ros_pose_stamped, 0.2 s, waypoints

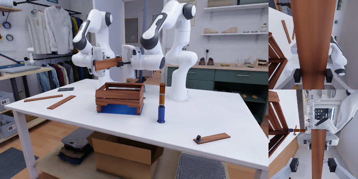R 457 -55 329, 1 100 -4, -1 4 100, 61. L 486 40 345, -2 -100 -1, -1 -1 100, 49. Camera 1372 522 468, -88 -37 -29, -39 92 -1
right_pose: {position: {x: 0.4575, y: -0.0548, z: 0.3293}, orientation: {x: 0.000, y: 0.720, z: 0.694, w: 0.005}}
right_gripper: {position: 0.0612}
left_pose: {position: {x: 0.4863, y: 0.0405, z: 0.3447}, orientation: {x: 0.712, y: -0.011, z: -0.006, w: 0.702}}
left_gripper: {position: 0.0485}

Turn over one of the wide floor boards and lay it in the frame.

right_pose: {position: {x: 0.4576, y: -0.0549, z: 0.3293}, orientation: {x: -0.001, y: 0.720, z: 0.694, w: 0.005}}
left_pose: {position: {x: 0.4883, y: 0.0075, z: 0.3336}, orientation: {x: 0.709, y: -0.003, z: -0.002, w: 0.705}}
left_gripper: {position: 0.0386}
